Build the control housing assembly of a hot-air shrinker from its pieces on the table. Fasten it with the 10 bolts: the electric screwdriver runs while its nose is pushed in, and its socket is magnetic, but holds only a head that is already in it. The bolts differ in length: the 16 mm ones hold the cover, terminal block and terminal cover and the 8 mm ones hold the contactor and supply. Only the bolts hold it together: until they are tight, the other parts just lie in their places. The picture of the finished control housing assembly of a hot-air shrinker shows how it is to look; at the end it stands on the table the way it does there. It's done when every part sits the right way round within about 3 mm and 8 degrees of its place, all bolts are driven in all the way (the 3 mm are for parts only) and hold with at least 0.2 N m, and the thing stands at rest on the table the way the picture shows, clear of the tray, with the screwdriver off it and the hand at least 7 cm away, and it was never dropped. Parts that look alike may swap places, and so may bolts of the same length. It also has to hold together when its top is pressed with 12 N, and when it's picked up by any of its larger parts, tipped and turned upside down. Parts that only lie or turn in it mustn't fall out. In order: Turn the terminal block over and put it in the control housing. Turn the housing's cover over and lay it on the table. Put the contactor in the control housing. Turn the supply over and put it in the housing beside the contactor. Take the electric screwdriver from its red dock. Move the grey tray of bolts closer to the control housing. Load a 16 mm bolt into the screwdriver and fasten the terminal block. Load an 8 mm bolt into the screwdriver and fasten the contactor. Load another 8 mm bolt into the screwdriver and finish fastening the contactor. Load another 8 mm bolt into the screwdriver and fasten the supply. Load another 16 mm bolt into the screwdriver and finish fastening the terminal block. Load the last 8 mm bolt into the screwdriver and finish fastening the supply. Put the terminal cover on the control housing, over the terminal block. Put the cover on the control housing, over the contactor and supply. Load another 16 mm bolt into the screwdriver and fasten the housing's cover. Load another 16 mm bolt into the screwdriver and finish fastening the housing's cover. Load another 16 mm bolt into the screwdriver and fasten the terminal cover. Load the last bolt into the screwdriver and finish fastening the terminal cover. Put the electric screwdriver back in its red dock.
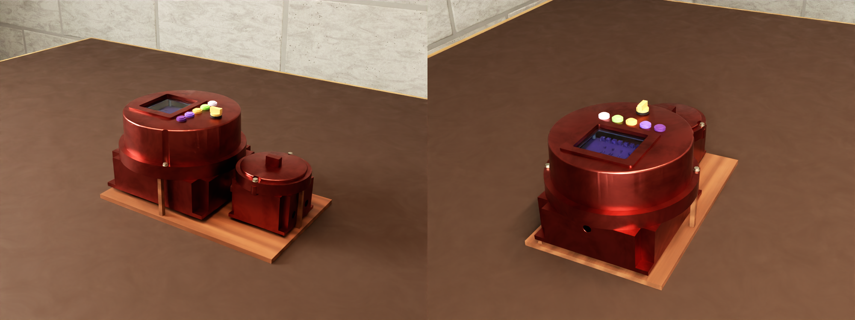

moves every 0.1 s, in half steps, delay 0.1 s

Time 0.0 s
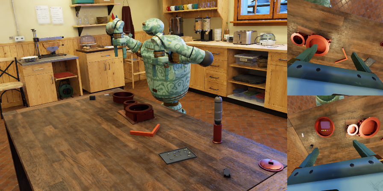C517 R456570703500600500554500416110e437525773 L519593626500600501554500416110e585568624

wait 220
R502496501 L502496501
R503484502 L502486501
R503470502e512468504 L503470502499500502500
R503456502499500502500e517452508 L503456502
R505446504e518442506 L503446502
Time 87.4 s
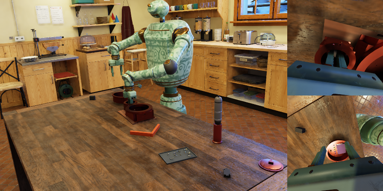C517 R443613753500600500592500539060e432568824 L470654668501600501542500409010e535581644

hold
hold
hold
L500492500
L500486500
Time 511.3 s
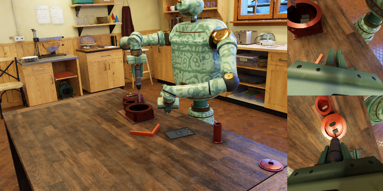C517 R482592633501600500597499523036e467548705 L525637595507577563598505482008e591583548

R464548533502500501500 L510504480459566514500
R484558518 L510504477461566518500
R497560508 L510504477466568522500e484498505
R500548503 L506504479471572525500
R502532501 L505504481477576527500
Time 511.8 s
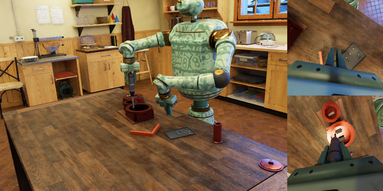C517 R475606640501600501597499523036e468558711 L528638589518596522568504427008e585581549

R500518500 L503502482484578528500
R500512500e504518501 L503502482488580526500
R502506501 L505504484490584520500
L505504484495590514500
L507504485498594509500
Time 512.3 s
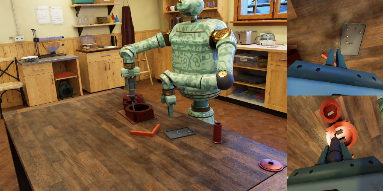C517 R475611640501600500597499523036e469561712 L529639585503600502497502400008e591583548

R501496498 L509504484500596503500e520508500
L509504484500598500500
L509506484500598500506
L509506484499598502500
L509508484499598502497
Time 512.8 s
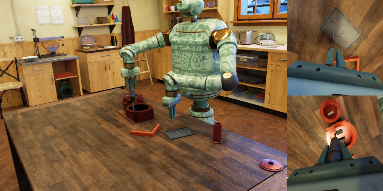C517 R475611639501600501597499523036e469561711 L531641580501600501420501440014e596584548

L509508484500598500500
L509508484500598500500
L509508484500598500500e517506501
L509508484500598500500
L511508486499598502500
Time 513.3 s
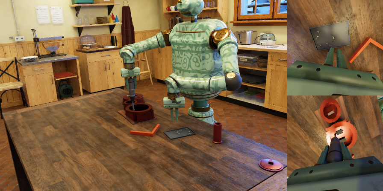C517 R475611639501600501597499523036e469561711 L533643576501600500402501519011e599584547

L510508487499596502500
L510510487500598500500
L508510486500598500500
L509510484500598500500
L509508484500598500500
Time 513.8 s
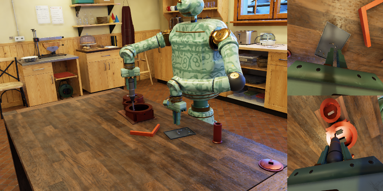C517 R475611639501600501597499523036e468561711 L535646572500600500463500593011e603584547

L509508484500594500500
L508508486499588502500
L507510488499576502500
L506510492500556500500
L505514496500534500500
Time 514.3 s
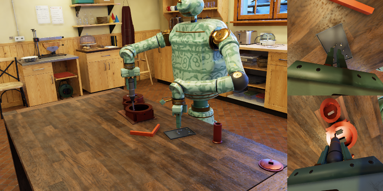C517 R475611639501600501597499523036e468561711 L537649568500600500540500592011e606583546

L504520498500518500500
L502518501
L502508501
hold
hold
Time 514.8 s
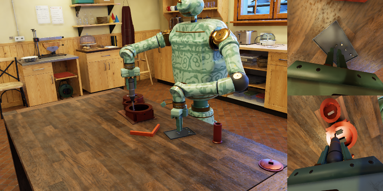C517 R475611639501600501597499523036e468561711 L538652568500600500551500586011e606585547

hold
hold
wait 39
R502498501
R503500502
R505502504
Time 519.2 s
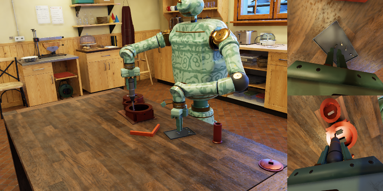C517 R475611639501600501597499523036e469562711 L538652568500600500551500586011e606585547

R505502504
R503502502
R502502501
hold
R501500498
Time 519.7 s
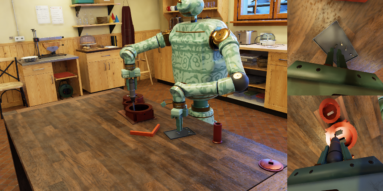C517 R475613640501600501597499523036e469562712 L538652568500600500551500586011e606585547

hold
R502502501
R502504501
R502506501
hold
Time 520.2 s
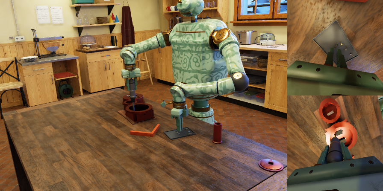C517 R475613640501600501597499523036e469563712 L538652568500600500551500586011e606585547

R500504500
hold
hold
hold
hold
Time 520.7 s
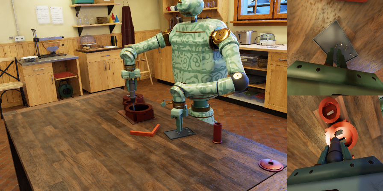C517 R475614640501600500597499523036e469563712 L538652568500600500551500586011e606585547

hold
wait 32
L500500500
R502504501 L500506500
R502508501 L500512500500498500500
R500510500 L500516500501496498500
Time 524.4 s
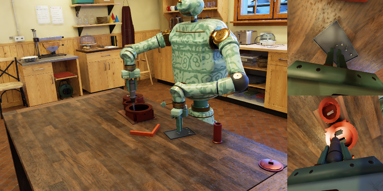C517 R475614640501600500597499523036e469563712 L538653567500600500551500586011e606585547

L500518500501496498500
L500514500
R502504501500500500500 L502508501
L502504501
R502506501 L500506500
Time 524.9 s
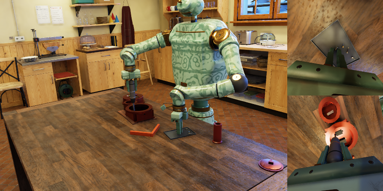C517 R475615640501600501597499523036e469563711 L538657567501600501549499587011e606587548

hold
L500504500
R500504503
hold
hold
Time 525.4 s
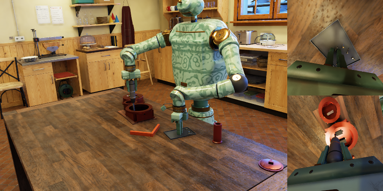C517 R475615640501600500597499523036e469564712 L538658567500600501549499587011e606587548

hold
hold
hold
hold
hold
